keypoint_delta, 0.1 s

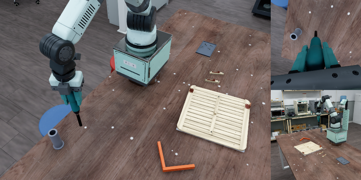R -221 603 513, -1 100 0, 100 1 -4, 34. Camera 903, 0 73 68, 100 0 0

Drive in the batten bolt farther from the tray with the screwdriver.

R555498505534500499466500502
